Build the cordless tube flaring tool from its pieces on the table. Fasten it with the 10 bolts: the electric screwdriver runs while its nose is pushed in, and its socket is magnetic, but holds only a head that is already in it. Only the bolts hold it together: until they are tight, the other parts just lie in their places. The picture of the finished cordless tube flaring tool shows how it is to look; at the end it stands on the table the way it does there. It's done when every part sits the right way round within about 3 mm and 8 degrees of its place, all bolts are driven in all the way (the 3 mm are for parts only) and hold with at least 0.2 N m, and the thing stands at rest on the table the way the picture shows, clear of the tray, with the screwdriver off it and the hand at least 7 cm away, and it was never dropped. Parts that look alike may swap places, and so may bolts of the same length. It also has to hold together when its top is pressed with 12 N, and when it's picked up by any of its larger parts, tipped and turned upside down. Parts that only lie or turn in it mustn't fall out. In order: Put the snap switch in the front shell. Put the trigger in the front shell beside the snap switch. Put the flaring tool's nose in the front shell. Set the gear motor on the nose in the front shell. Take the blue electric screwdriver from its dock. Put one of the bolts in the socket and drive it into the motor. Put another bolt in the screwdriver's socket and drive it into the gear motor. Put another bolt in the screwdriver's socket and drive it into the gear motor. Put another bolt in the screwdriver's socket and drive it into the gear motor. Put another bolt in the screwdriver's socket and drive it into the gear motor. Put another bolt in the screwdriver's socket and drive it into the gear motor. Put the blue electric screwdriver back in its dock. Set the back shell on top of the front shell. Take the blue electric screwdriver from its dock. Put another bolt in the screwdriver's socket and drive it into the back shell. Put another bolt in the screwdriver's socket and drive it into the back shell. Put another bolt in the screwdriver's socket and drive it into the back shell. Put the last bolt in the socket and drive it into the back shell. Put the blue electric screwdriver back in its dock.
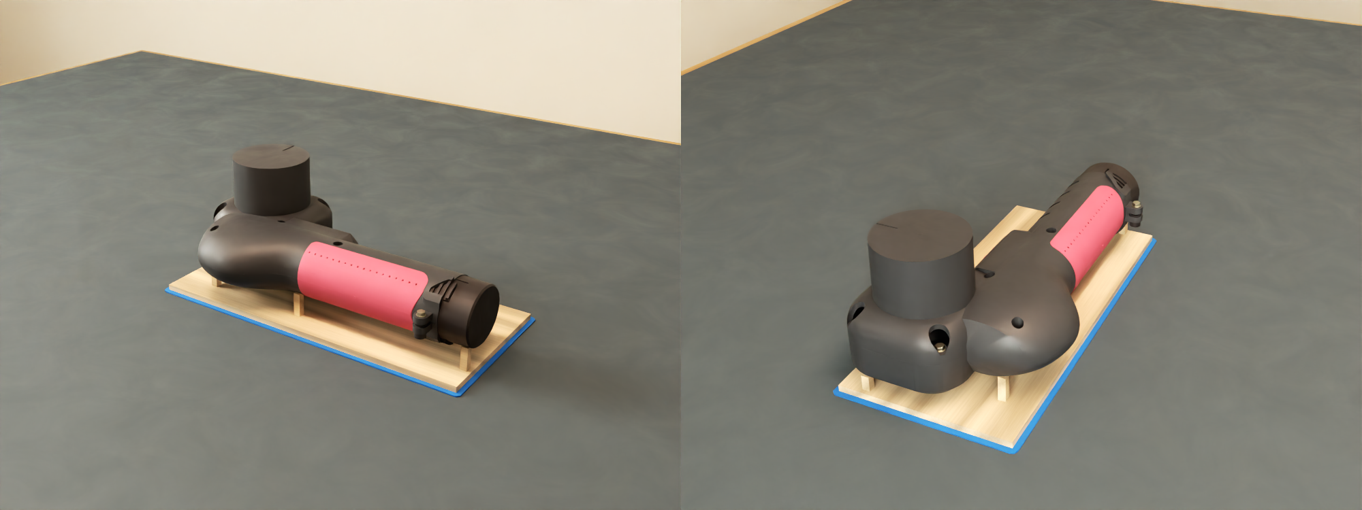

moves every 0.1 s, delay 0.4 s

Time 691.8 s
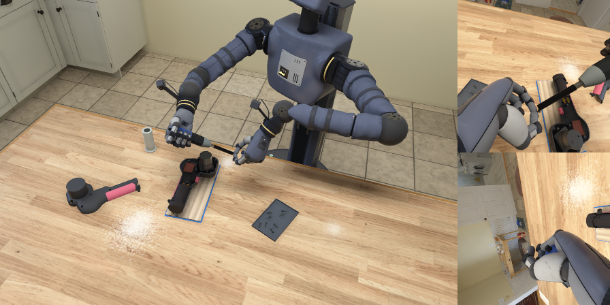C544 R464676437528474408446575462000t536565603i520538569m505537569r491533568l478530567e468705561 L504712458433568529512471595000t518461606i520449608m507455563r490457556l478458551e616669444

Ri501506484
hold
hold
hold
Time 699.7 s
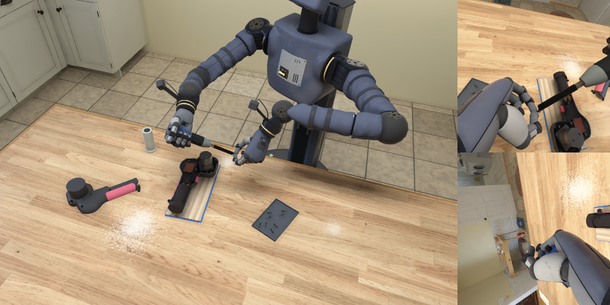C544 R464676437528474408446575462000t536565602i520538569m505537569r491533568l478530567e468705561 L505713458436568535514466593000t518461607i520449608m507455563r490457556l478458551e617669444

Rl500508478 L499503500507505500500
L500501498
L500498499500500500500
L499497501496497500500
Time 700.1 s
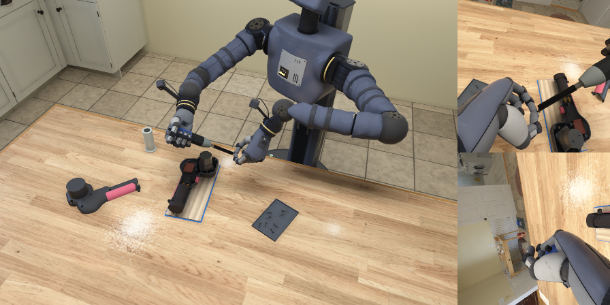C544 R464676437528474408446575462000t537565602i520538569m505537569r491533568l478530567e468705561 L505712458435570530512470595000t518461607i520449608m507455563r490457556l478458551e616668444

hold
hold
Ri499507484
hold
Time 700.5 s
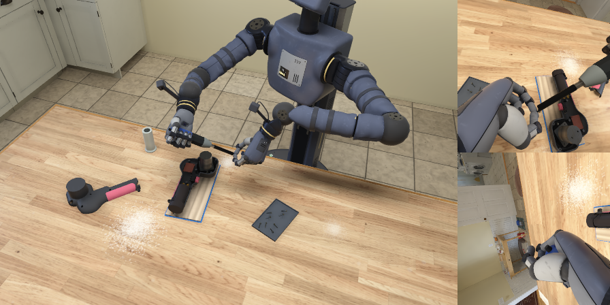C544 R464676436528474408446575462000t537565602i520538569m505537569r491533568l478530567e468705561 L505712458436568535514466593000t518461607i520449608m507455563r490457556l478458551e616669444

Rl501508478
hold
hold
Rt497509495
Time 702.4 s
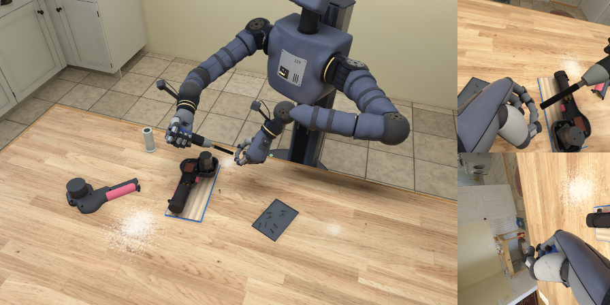C544 R464676437528474408446575462000t536565603i520538569m505537569r491533568l478530567e468705561 L506713458435569533514468594000t518459606i520450607m507455563r490457556l478458551e618669444

hold
hold
hold
hold
Ri499507484
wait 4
Ri501506484
hold
hold
Rt498509495
hold
Rl499508478
hold
hold
hold
Rl500508478
hold
hold
hold
Rt497510493
hold
hold
Rr500507479
Rl501508478
hold
hold
hold
Rt498509495i499507484
Rl500508478
hold
hold
hold
Ri501506484
Rr499507479
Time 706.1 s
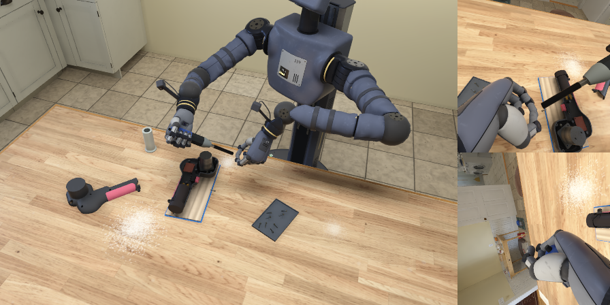C544 R464676437528474408446575462000t536565602i520538569m505537569r491533568l478530567e468705561 L506714458436569533513467594000t518459606i520450607m507455563r490457556l478458551e618669444

hold
hold
hold
hold
hold
hold
hold
Rt497510493
hold
hold
hold
hold
hold
hold
Rt497509495
hold
hold
hold
hold
hold
hold
Ri499507484
hold
Rl499508478
hold
hold
Ri501506484
Rl500508478
hold
hold
hold
hold
hold
hold
hold
Rl501508478
hold
hold
hold
Rl500508478
hold
Rt498510494
hold
hold
hold
hold
hold
Rt497510493
hold
hold
hold
hold
hold
hold
hold
hold
Rr499507479
hold
hold
hold
hold
hold
Ri500507484
hold
hold
Rt498509495
hold
hold
Rt497509494
hold
hold
hold
hold
hold
hold
hold
hold
hold
Rl499508478
hold
hold
hold
Rl500508478
hold
hold
hold
hold
hold
hold
hold
Rl501508478
hold
hold
hold
hold
Rl500508478
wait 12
Rr500507479
hold
hold
hold
hold
hold
hold
hold
hold
hold
Rr499507479
hold
hold
hold
hold
hold
Ri501506484
hold
hold
hold
hold
hold
Rl499508478
Ri500507484
hold
hold
Rl500508478
Ri499507484
hold
hold
hold
hold
hold
hold
Ri501506484l501508478
hold
hold
hold
R497497500
R492494499l500508478
R486489500
R479486501500501499500
R473483502499501499500
R471484501499500499500e494484500
R474485501499500499500 Le500497500
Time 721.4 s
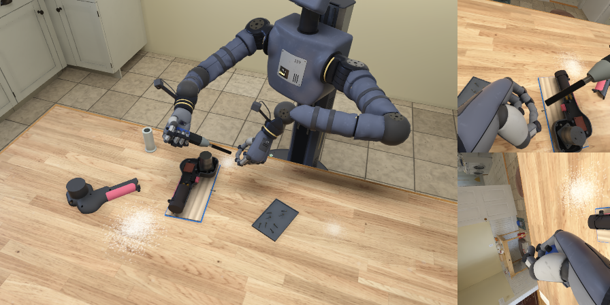C544 R460674436528474408446575462000t536565602i520538569m505537569r491533568l478530567e467703561 L506714458436569533513467594000t518459606i520450607m507455563r490457556l478458551e618669444

R479487502499501499500
R486489503
R491494502500500499500
R495495501
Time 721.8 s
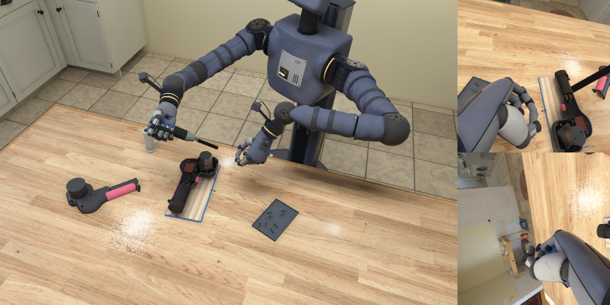C544 R450668436527471408447575461000t536565602i520538569m505537569r491533568l478530567e465698561 L506714458436569533513467594000t518459606i520450607m507455563r490457556l478458551e618670444

hold
hold
hold
Ri499507484
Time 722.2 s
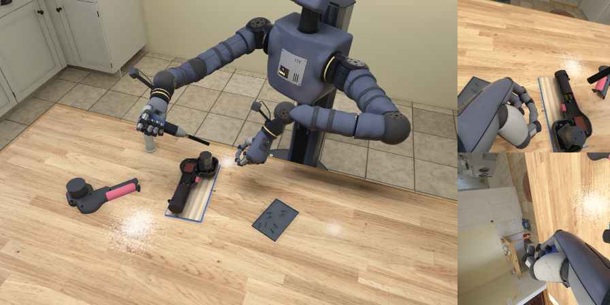C544 R443665437527469409447575459000t536565602i520538569m505537569r491533568l478530567e465694561 L506714458436569533513467594000t518459606i520450607m507455563r490457556l478458551e618669444

R500499500
hold
Rt498509495
hold
hold
Rt498509494i501507484
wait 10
Rt497509494
hold
hold
Rt497509495
hold
hold
hold
hold
Rl499508478
hold
hold
hold
Rl500508478
hold
Rm500507484
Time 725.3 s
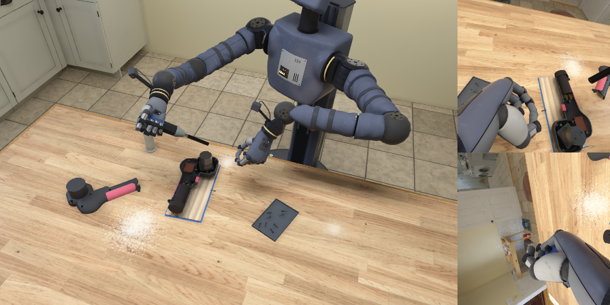C544 R443665437527469409447575459000t536565602i520538569m506537569r491533568l478530567e465694561 L506714458436569533513467594000t518459606i520450607m507455563r490457556l478458551e618669444

hold
hold
Ri500507484
hold
hold
Rl501508478
hold
Rm499507484
hold
hold
Rl500508478
hold
hold
hold
hold
Rt498509494m500507484
hold
hold
hold
hold
hold
hold
hold
hold
hold
Ri499507484
hold
hold
hold
Ri500507484
hold
Ri501506484
hold
hold
Rt497509495m500507483
hold
hold
hold
hold
hold
hold
hold
Rt497510494
hold
hold
hold
hold
Rt497510493
hold
hold
hold
hold
hold
Rl499508478
Rt498509494
hold
hold
Rl500508478
hold
hold
Rt497509495
Ri500507484
hold
hold
hold
Rl501508478
hold
hold
hold
hold
Rl500508478
hold
hold
Rt498509494
hold
hold
hold
hold
hold
hold
Rm499507484
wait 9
Rt497509495
Rm500507483
hold
hold
hold
hold
hold
hold
hold
Rt497510494
hold
hold
hold
hold
hold
hold
Rt497510493
Rl499508478
hold
hold
Rl500508478
Rt498509494
hold
hold
hold
hold
hold
hold
Ri499507484
hold
hold
Rl501508478
Rt497509495i500507484
hold
Ri501506484
hold
Rl500508478
hold
hold
Rm500507484
Rt498509494 L499504501498501498500t501490493i502508494m500500501r500500501l501501501
L496509501496501495500t500499498i500499498m500500504r500503503l501502503
L490518501494502490500t500507500i499490500m500501510r500503506l501501505
L486527501491504485500t499510502i498488501r500501505l500502505
L482535501488505481500r500500504e449495503
L479540500485505478500t500504500r500500502l500500502
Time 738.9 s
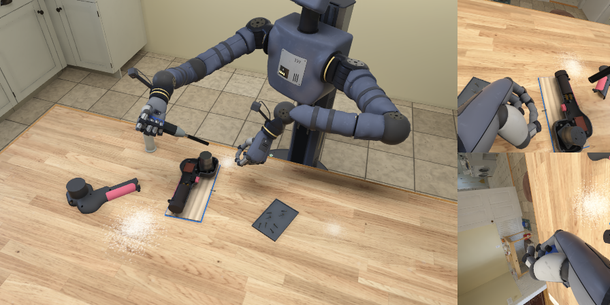C544 R444664437527469409447575459000t536565602i520538569m506537569r491533568l478530567e465694561 L506715458437571532514469594000t518459606i519450607m507455564r490457556l478459551e615668444

L477543501485505477500t500501499m499500501r500500502l501500502
L477544503486505478500r500500502e436507518
L481537503487505481500m500500501r500500502l500500502
L486528502489504485500r500500502l500500502
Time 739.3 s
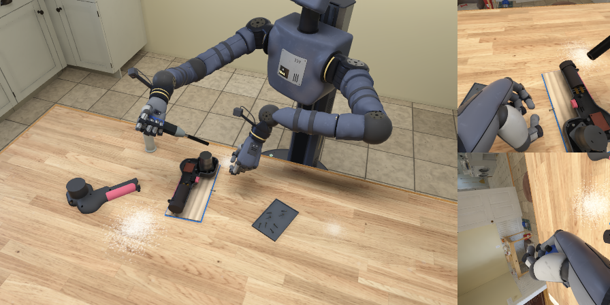C544 R443664437527469409447575459000t537565602i520538569m506537569r491533568l478530567e465694561 L501726458455585526513478597004t517467607i518439607m507456573r490459562l478461556e601667444

L490520501492502489500
L494513501495501492500
L497506501497501496500
hold
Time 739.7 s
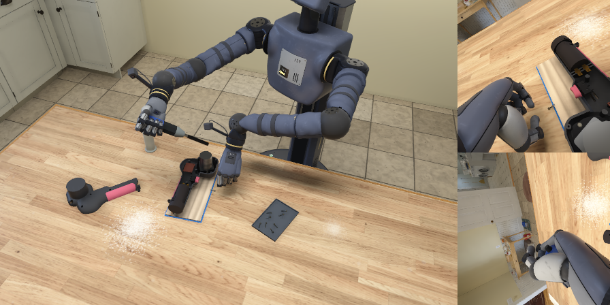C544 R443665437527469409447575459000t537565602i520538569m506537569r491533568l478530567e465694561 L492747458490599507517495598006t517468606i518438608m506457574r490460565l479461559e570671453

hold
hold
hold
hold
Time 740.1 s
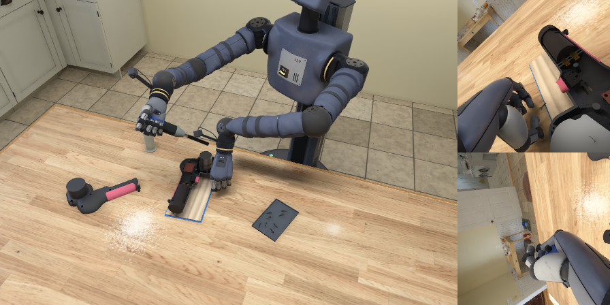C544 R443665437527469409447575459000t537565602i520538569m506537569r491533568l478530567e465694561 L490752457500600500519500598006t517468606i518438608m507457574r490460566l479461560e565673456

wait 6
Rt497509495
hold
Rm500507483
hold
hold
hold
hold
Ri500507484l499508478
Rt497510494
hold
Rl500508478
hold
hold
hold
Rt497510493
L499502498
L498506495
L497509494
L497510494
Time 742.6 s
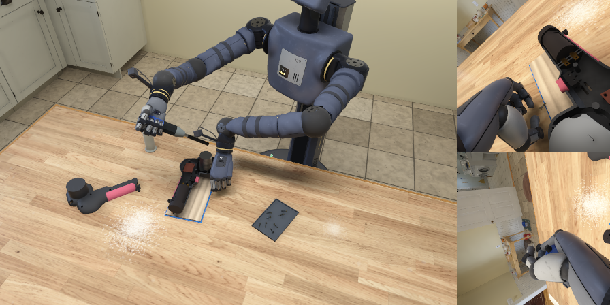C544 R443665437527469409447575459000t536565603i520538569m506537569r491533568l478530567e465694561 L490752457500600500519500598006t517468606i518438608m507457574r490460566l479461560e565673456

Rt498509494 L499509496e497503502
Rm499507483 L500507498
Rl501508478 L501503500
hold
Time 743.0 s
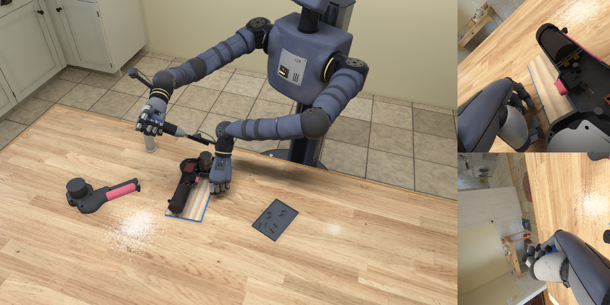C544 R443665437527469409447575459000t536565602i520538569m506537569r491533568l478530567e465694561 L489755455500600500519500598006t517468606i518438608m507457574r490460566l479461560e564676456

hold
hold
Rl500508478
hold
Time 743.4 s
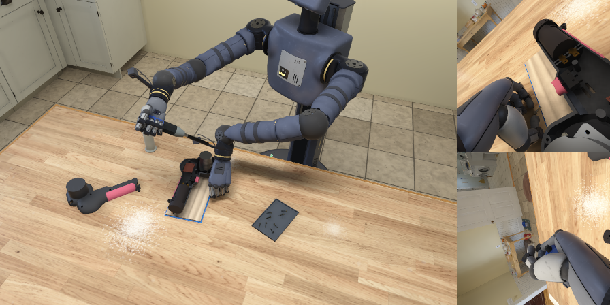C544 R443664437527469409447575459000t536565602i520538569m505537569r491533568l478530567e465694561 L489757454500600500519500598006t517468606i518438608m507457574r490460566l479461560e564676457

Lt500495500i500505500
Rt497509495
Li501505500
Li501505500
Li501505500
Rm500507484 Lt500499500i500505500
Lt500498500i500502500
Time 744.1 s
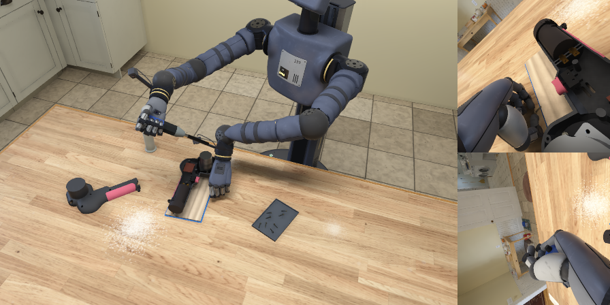C544 R443665437527469409447575459000t536565602i520538569m505537569r491533568l478530567e465694561 L489757454500600500519500598001t517465606i518441608m507457574r490460566l479461560e564676457

Lt500501499i500501499
Lt501498498i501503498m500500498r500500499l500500498
Lm500500497r500500497
Lt501496498i501504498m500500497l501500497
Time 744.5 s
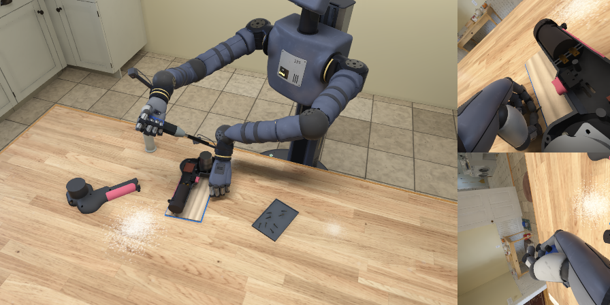C544 R443665437527469409447575459000t536565602i520538569m505537569r491533568l478530567e465694561 L489757454500600500519500598000t517463606i519447608m507457574r490460566l479461560e564676457

Rt498509494 Lt500496499i500504499m500500497r500500497
Lt500496499i500504498m500500497r500500497l501499498
Lt500495499i500505498m500500497l500500498
Lt501495498i501505497m500500497r500500497l500500498
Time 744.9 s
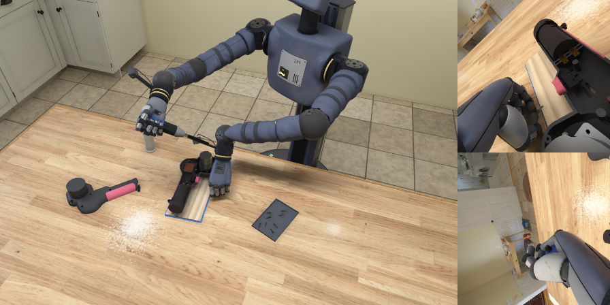C544 R443665437527469409447575459000t536565602i520538569m505537569r491533568l478530567e465694561 L489757454500600500519500598000t518462605i520449607m507456572r490460564l478461558e564676457

Lt501494498m500500497l500500498
Lm500500497r500499497l500499498
Lm500500497r500499497l500499498
Lm500500497l500499498
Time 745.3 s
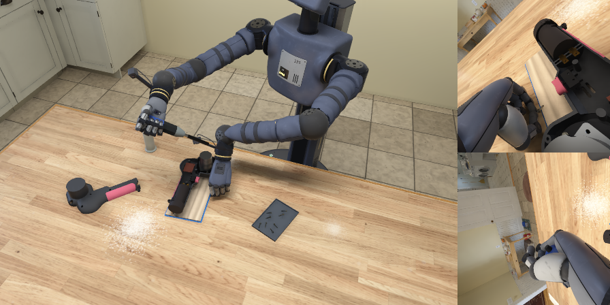C544 R443665437527469409447575459000t537565602i520538569m505537569r491533568l478530567e465694561 L489757454500600500519500598000t518461605i519450607m507456568r490460561l479460555e564676457

Lm500499498r500499498l500499498
Rm500507483
Lm500499499r500499499l500499499
Lr500498499
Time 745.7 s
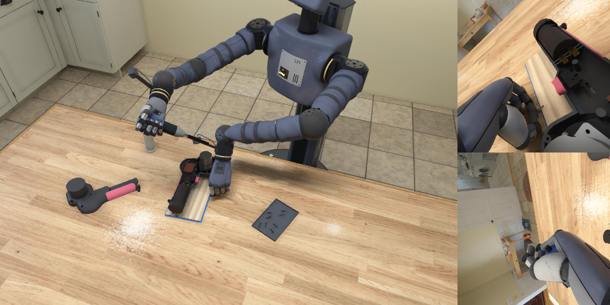C544 R443665437527469409447575459000t537565602i520538569m505537569r491533568l478530567e465694561 L489757454500600500519500598000t518460606i519450607m507456565r490459558l479459553e564676457

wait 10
Rt497509495
hold
hold
hold
hold
hold
hold
Rl499508478
Rt497510494
hold
Rl500508478
hold
hold
hold
Li501505497
Rt497510493
hold
hold
hold
Rt498509494
hold
Rl501508478
hold
hold
hold
hold
Ri501506484l500508478
hold
hold
hold
hold
hold
Rt497509495i500507484
hold
hold
Rm499507484
hold
Ri499507484
hold
hold
hold
hold
hold
hold
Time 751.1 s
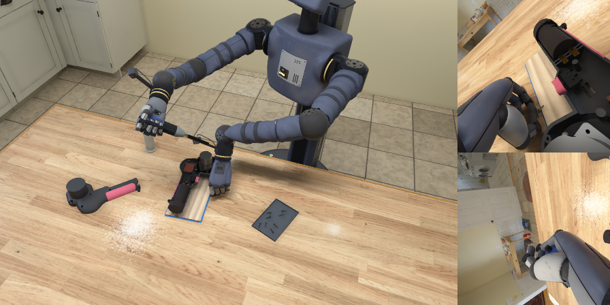C544 R443665437527469409447575459000t536565602i519538569m505537569r491533568l478530567e465694561 L489757454500600500519500598000t518460606i519450607m507455563r490457556l478458551e564676457

Ri501507484
Rm500507483
hold
hold
hold
hold
hold
hold
Rt498509494
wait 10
Rl499508478
hold
hold
Rl500508478
Ri500507484
hold
hold
hold
hold
hold
hold
Ri499507484
Rt497509495m500507484
Rl501508478
hold
hold
L501495500t500497498i500501498m500500502r499501502l500501501
Ri501507484 L501490500t500502500i499495500m500501507r500502506l501501503
Rl500508478 L499489500500502503500t500506501i499490501m499500507r500501506l501502507
L497492501501504507500i499491501m499501509r500502508l500502504
Rt497510494 L495495501501505510500l500501502
L492498502501507513500t500502500l500500502
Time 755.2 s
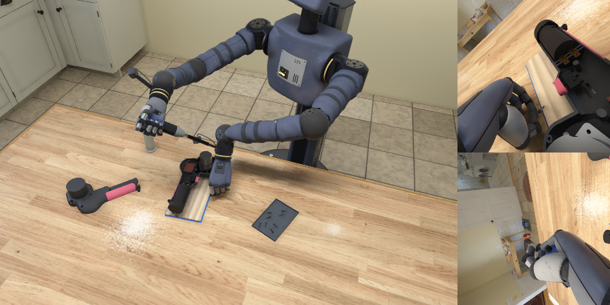C544 R443665437527469409447575459000t536565603i519538569m505537569r491533568l478530567e465694561 L489756454500600500519500598000t518460606i519449607m507455564r490457557l478458551e564676457

L493500503502507512500
L496502503502505509500
L499504501l500500501
L501506501500501502500
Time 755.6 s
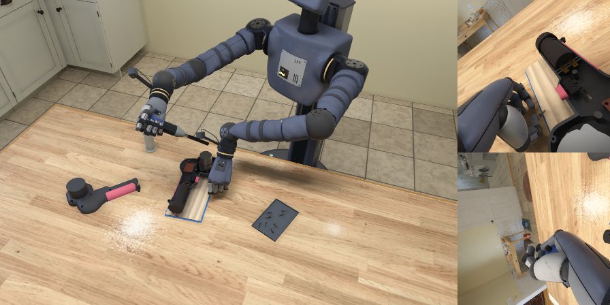C544 R443665437527469409447575459000t536565603i520538569m506537569r491533568l478530567e465694561 L486753455486599502526502596003t518466607i518439608m506457574r490460565l478461557e570675453

L501507501
Rt498510493 L500507500l501501501e497502501
L500504500
hold
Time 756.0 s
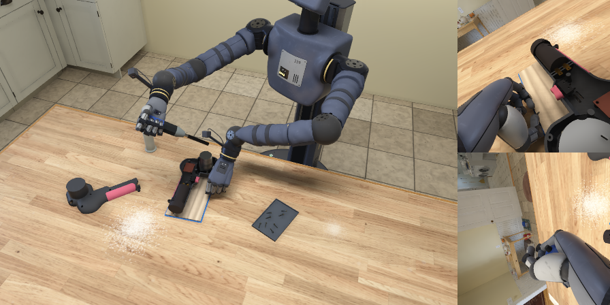C544 R443665437527469409447575459000t536565603i520538569m506537569r491533568l478530567e465694561 L484754456478597504531503595004t518467606i518439608m506457574r490460566l478460559e572677452

hold
hold
hold
hold
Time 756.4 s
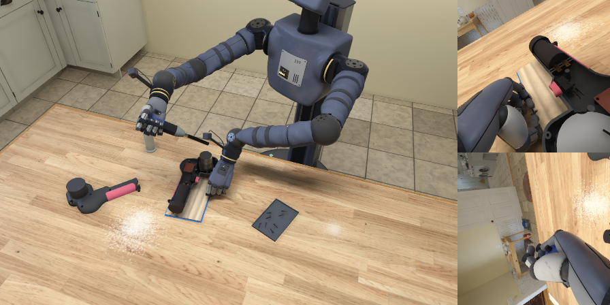C544 R443664437527469409447575459000t537565602i520538569m506537569r491533568l478530567e465694561 L484757456477597504531503595004t517467606i518439608m506457574r490460566l479461560e572677452

Lt500496500i500505500
hold
hold
Lt500498500i500505500
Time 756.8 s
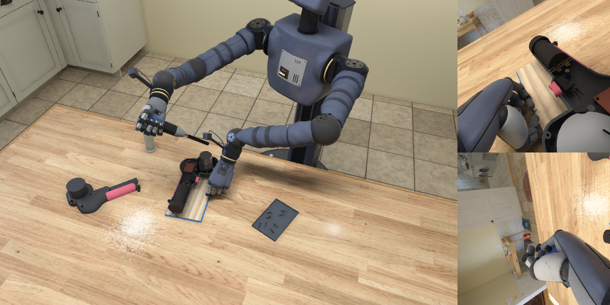C544 R443664437527469409447575459000t537565602i520538569m506537569r491533568l478530567e465694561 L484757456477597504531503595004t517467606i518439608m506457574r490460566l479461560e572678452

hold
Rt497509494 Lt500498500i500505500
Rm500507483 L500502501t500498500i501504500
Lt500497500
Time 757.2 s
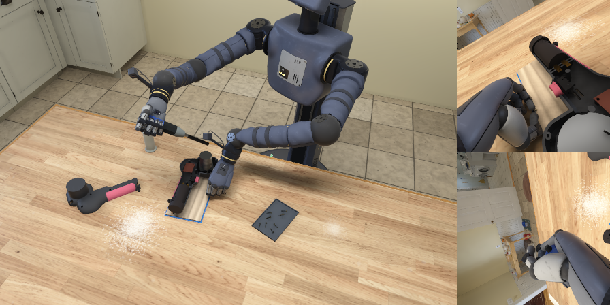C544 R443665437527469409447575459000t537565602i520538569m506537569r491533568l478530567e465694561 L484757455477597504531503595000t517463606i519444608m506457574r490460566l479461560e572677452

Lt500497500
Lt500500499i500501499
L501500502t501496497i501505497m500500498r500500498l500499498
L501496502t501492495i501509494m500500497r500500497l500500497
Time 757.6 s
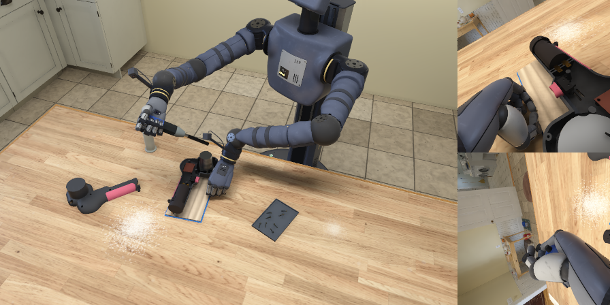C544 R444664437527469409447575459000t536565602i520538569m506537569r491533568l478530567e465694561 L484756455477597504531503595000t517461606i519447608m506457574r490460566l479461560e572678452

L501492501t502490494i502510494
Rt497509495 L500488501m500500497r500500497l501500497
L500488501m500500497r500500497
L499490500m500500497l501499498
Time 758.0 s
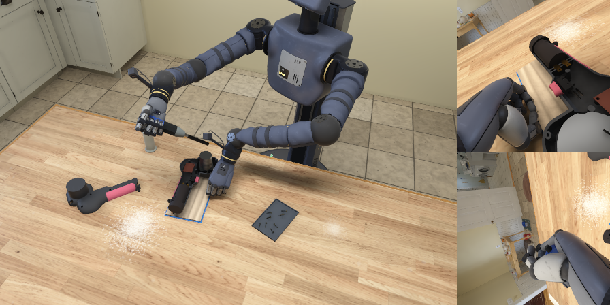C544 R443665437527469409447575459000t536565602i520538569m506537569r491533568l478530567e465694561 L484756456477597504531503595000t518461606i521448607m506457572r490460564l479461558e572677452

L500493499m500500497r500500497l500500498
L500496500m500500497l500500498
Lm500500497r500499497l500500498
Lm500500497l500499498
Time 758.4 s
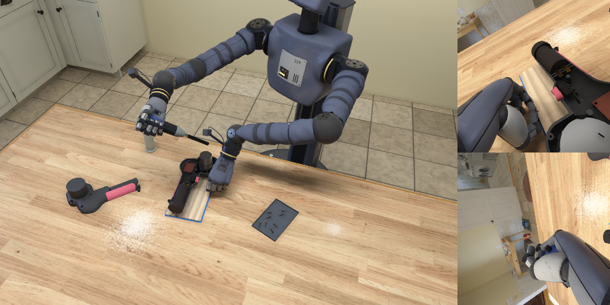C544 R443664437527469409447575459000t536565602i520538569m506537569r491533568l478530567e465694561 L484752456477597504531503595000t517461606i519448608m506456568r490460561l479461555e573675451

Lm500499498r500499498
Rl499508478 Lm500499498r500499499l500499499
Lr500499499l500499499
Li502510494m500499499
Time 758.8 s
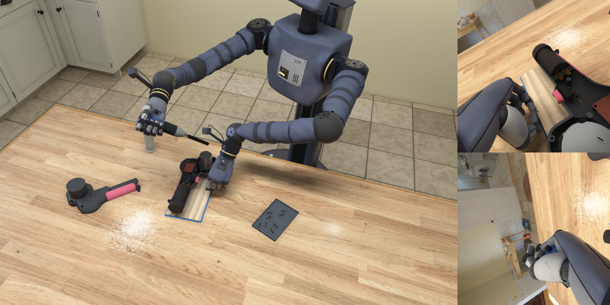C544 R443665437527469409447575459000t536565602i520538569m506537569r491533568l478530567e465694561 L484751456477597504531503595000t517461606i519448608m506456564r490459558l479460552e573675451

Rr499507479l500508478 Lr499499499l500499499
Rt498509494 Lr499499499
Lr500498499
hold
Lr500499500
hold
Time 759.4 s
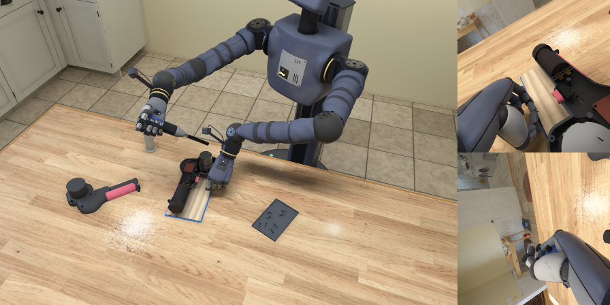C544 R443665437527469409447575459000t536565602i520538569m506537569r491533568l478530567e465694561 L484751456477597504531503595000t518461606i520448608m506455563r490458556l478458551e573675451

Rm499507484
hold
hold
hold
hold
Rl501508478
hold
hold
hold
Rm500507483
hold
hold
Rl500508478 Li502510493
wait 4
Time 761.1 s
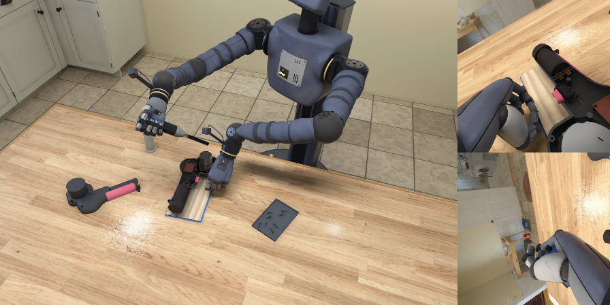C544 R443665437527469409447575459000t537565602i520538569m505537569r491533568l478530567e465694561 L484751456477597504531503595000t518461606i519448608m506455563r490457556l478458550e573675451

hold
hold
Lt502490495
hold
hold
Rt497509495
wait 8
Rt497510494i500507485
hold
hold
hold
Rr500507479 L503496499500501498500
L505491497500503496500
Rt498510493 L510491494500507490500e505485499
L515493491501512484500
L520494488502517479500
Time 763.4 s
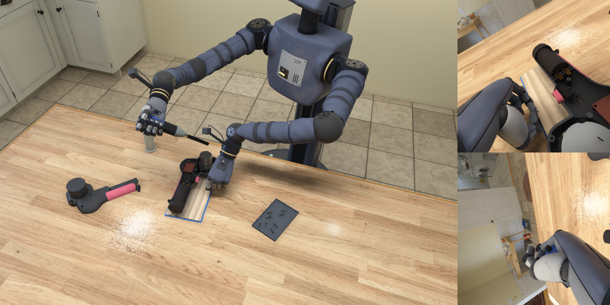C544 R443665437527469409447575459000t536565603i520538569m505537569r491533568l478530567e465694561 L484751456478597505531503595000t518461606i519448608m506455563r490457556l478458550e573674451

L524494486503520476500
L526494486504523475500
L527495487506525477500
L526497487509526480500
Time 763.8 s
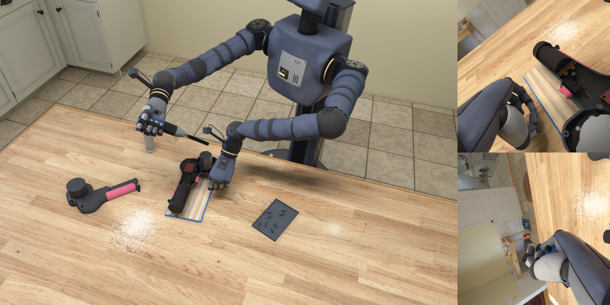C544 R443665437527469409447575459000t537565602i520538569m505537569r491533568l478530567e465694561 L490747453497600507544495590000t518461606i519448608m506455563r490457556l478458550e576668451

L525498488511528482500e507501497
Rm500507484 L525499489513529484500
L525500490514530488500
Rr499507479 L524502490515530492500
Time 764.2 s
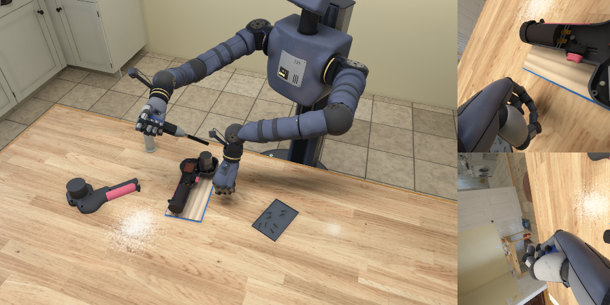C544 R443664437527469409447575459000t537565602i520538569m505537569r491533568l478530567e465694561 L503745446535593509566469568000t518461606i519448608m506455563r490457556l478458550e580666450

L524502490516530494500t501490495
L523502490516531498500
Rt497509494 L522503489516531501500e513511495
L522504489516530504500
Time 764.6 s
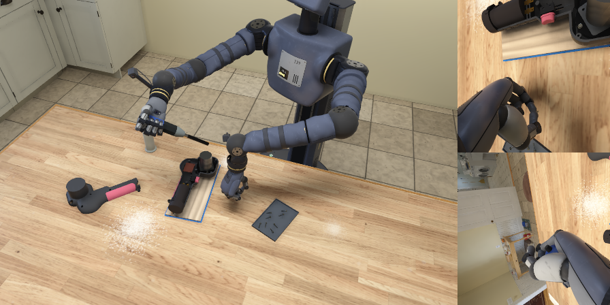C544 R443665437527469409447575459000t537565602i520538569m506537569r491533568l478530567e465694561 L515745441557582506578444527000t518461606i519448608m506455563r490457556l478458550e584670448

L521505490516530508500
L521506491516529511500
L520505490515528513500
Ri500507484 L520506490513528516500
